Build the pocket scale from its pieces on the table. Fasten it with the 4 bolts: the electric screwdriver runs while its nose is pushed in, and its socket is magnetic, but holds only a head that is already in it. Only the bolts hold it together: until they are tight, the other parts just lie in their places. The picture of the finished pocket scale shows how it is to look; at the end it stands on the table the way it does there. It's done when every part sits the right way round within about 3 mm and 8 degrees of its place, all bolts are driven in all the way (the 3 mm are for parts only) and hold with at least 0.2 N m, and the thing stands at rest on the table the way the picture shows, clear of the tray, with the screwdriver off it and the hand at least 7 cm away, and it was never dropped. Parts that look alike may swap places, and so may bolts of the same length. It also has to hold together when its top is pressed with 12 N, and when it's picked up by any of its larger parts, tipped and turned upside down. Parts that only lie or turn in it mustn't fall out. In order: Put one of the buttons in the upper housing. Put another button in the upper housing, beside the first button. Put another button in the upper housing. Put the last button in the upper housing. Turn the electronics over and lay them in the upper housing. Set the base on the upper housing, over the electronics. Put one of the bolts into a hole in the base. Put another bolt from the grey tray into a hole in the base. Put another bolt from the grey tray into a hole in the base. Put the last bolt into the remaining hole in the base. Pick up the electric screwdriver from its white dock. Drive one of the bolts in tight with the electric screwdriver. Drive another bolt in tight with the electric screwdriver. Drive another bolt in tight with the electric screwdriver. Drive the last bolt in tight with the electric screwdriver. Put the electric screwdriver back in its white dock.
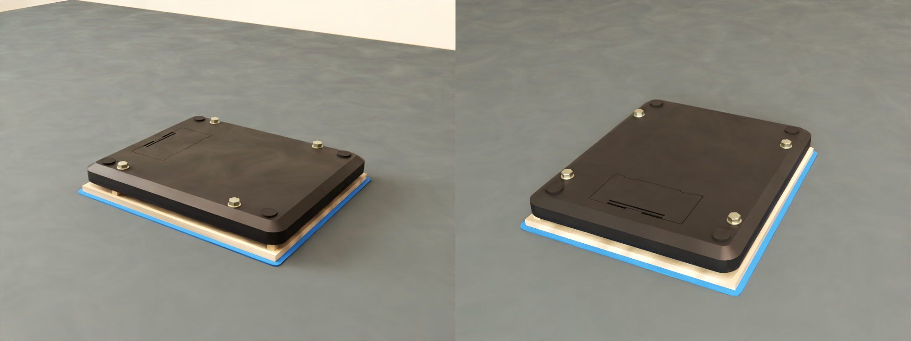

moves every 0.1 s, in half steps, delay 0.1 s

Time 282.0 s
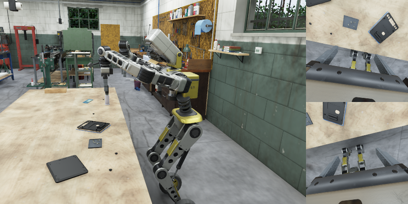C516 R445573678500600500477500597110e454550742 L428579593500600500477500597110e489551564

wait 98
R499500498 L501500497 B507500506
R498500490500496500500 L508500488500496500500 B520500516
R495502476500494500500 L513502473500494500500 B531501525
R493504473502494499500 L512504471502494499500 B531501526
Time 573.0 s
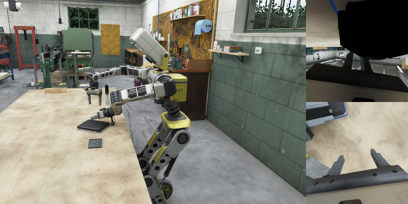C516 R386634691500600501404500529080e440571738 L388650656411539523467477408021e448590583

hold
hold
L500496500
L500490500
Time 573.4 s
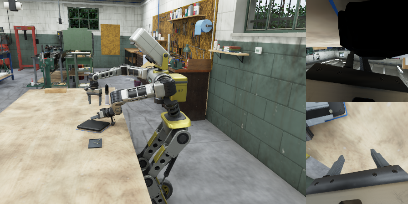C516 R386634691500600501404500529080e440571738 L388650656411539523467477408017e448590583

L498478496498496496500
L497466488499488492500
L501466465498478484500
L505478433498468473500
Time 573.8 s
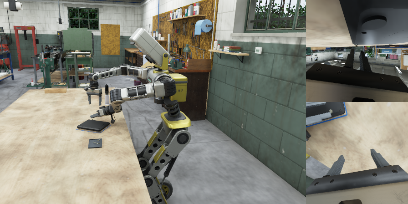C516 R386634691500600501404500529080e440571738 L388646655411541519470478407017e447587582

L510490409499460466500
L515496399500458463500
L520502397502458462500
L526504394505456464500
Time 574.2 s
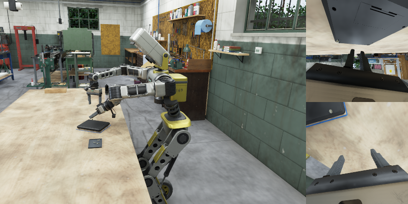C516 R386634691500600501404500529080e440571738 L390642637421561496491481402017e447581574

L530506395506456463500
L532504398510456461500e513488443
L533504402515454462500
L539506404518454460500
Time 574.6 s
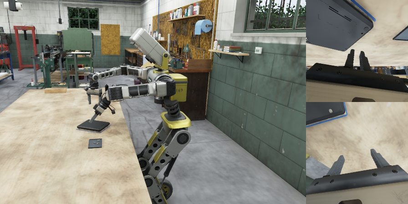C516 R386634691500600501404500529080e440571738 L397643615445580478517485403017e449578562

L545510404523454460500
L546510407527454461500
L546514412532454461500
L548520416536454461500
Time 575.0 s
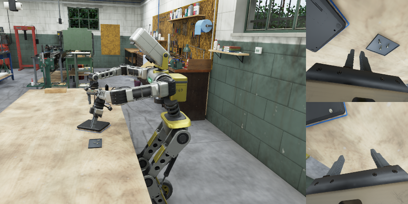C516 R386634691500600501404500529080e440571738 L406644595478595480546492411017e456579546

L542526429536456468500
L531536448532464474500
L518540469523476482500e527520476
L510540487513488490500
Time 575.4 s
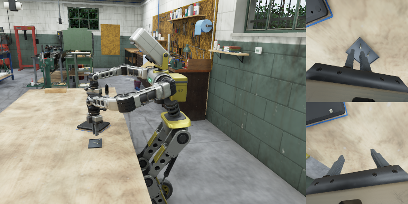C516 R386634691500600501404500529080e440571738 L414650580505600503570499428017e466585533

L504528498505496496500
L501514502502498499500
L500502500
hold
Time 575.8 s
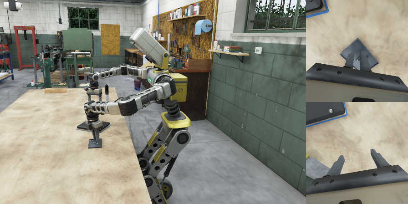C516 R386634691500600501404500529080e440571738 L415656579509599510574500433017e468587532

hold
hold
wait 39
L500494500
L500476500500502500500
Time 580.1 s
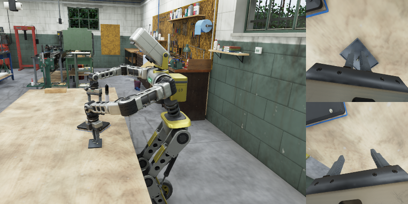C516 R386634691500600501404500529080e440571738 L415656579509599510574501433017e468587532

L496458500500510500500
L488454498500528500500
L482464499500548500500
L475488497499566498500
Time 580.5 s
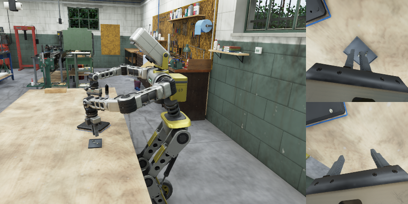C516 R386634691500600501404500529080e440571738 L414648579510599509564501423017e467584532

L473512498499572498500
L475532497500564500500
L481542497500548500500e483510527
L490540497500526500500
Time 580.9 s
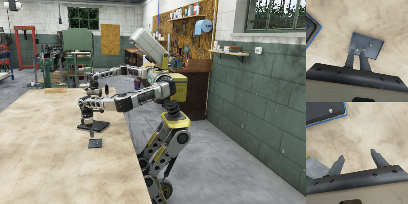C516 R386634691500600501404500529080e440571738 L409651578513599503521500402017e462585538

L496530502500510500500
L500516500
L500504500
hold
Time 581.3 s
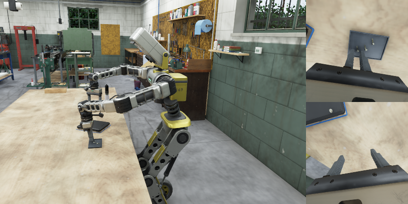C516 R386634691501600501404500529080e440571738 L408656578514599502513500401017e461587541

hold
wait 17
L500502500500496500500
L500508500500488500500
L502512499500486500500
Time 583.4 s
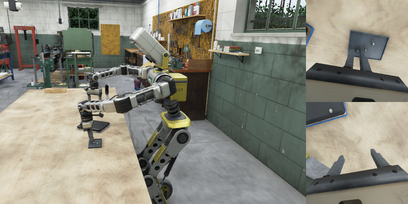C516 R386634691500600501404500529080e440571738 L408657578514599502516500401017e461587541

L500512500
L500508500
L500506500
L500504500500500500483
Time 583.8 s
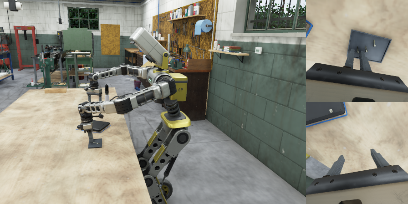C516 R386634691500600501404500529080e440571738 L408658578514599503521500402017e461588541

hold
hold
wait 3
L502502499
L500490500
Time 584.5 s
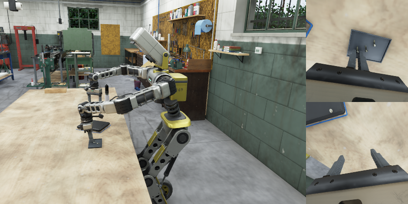C516 R386634691500600501404500529080e440571738 L408658578514599503521500402008e461588541

L500478500
L500478500
hold
hold
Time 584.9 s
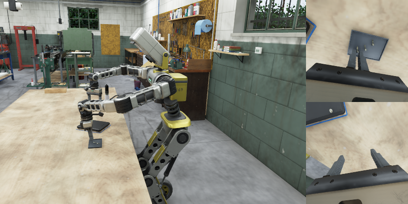C516 R386634691500600501404500529080e440571738 L408655578514599503521500402008e461587540

hold
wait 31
L498488501497500503500
L496470502492502507500
L484458513482506520500
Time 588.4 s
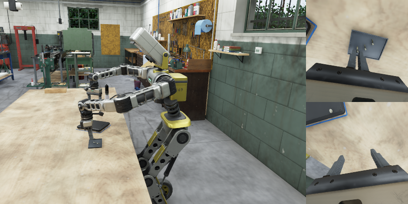C516 R386634691501600501404500529080e440571738 L408653578512599501520499402008e461586540

L464458532469512536500
L444466553462518550500e468466539
L436476570463522558500
L437484578472526563500
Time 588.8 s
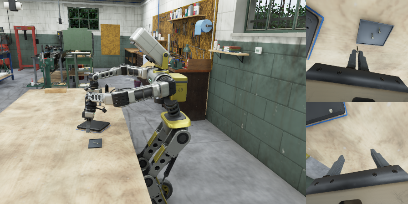C516 R386635691500600501404500529080e440571738 L399646586482596479513482403008e458580544

L439486583481530564500
L443490588488532561500
L450492594494534559500
L458494597499536556500
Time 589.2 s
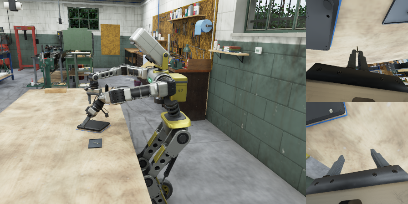C516 R386634691500600501404500529080e440571738 L386643604438575477503472404008e452580554

L464496597504536552500
L473506582506532545500
L482520555505524533500
L491528530504516520500
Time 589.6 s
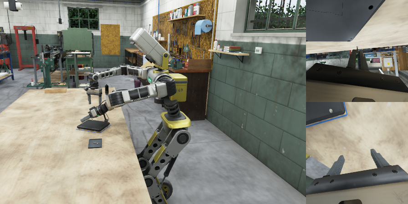C516 R386634691500600501404500529080e440571738 L380642621414550494491473404008e450586562

L496526510502510510500
L499520503502504506500
hold
L499504498500500500500
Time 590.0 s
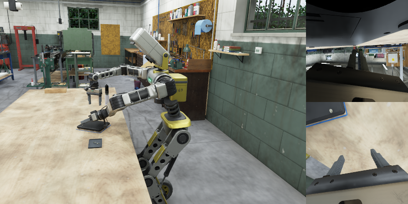C516 R386634691500600501404500529080e440571738 L379647626409541503486474404008e451592564

L499500498
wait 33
L500502500
L498504501
L498506501
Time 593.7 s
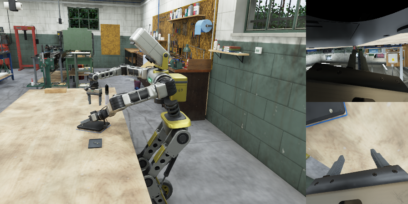C516 R386634691500600501404500529080e440571738 L378648625409541502486474404008e451592564

L501506502
L503508501
L500508500
L500504500
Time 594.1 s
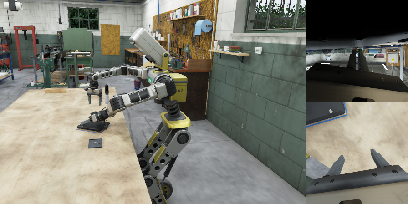C516 R386634691500600501404500529080e440571738 L378649626409541502486474405008e451593564

hold
hold
hold
hold
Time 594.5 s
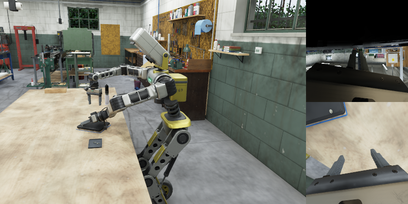C516 R386634691500600501404500529080e440571738 L378650626409541502486474405008e451593565

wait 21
L500502500
L500504500
L500506500500500500514
L500504500500500500509
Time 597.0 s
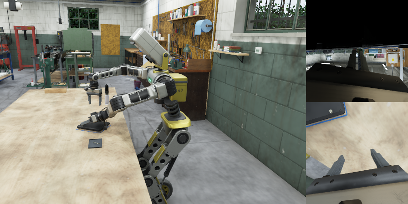C516 R386634691500600501404500529080e440571738 L378650626409541502486474405008e452594565

hold
L500502500
hold
hold
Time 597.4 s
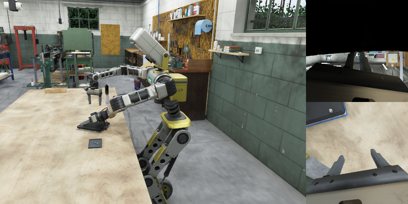C516 R386634691500600501404500529080e440571738 L378650625409540502486474405017e452594565

L500498500
L500492500
L500480496501496497500
L501464487498490490500e490466497
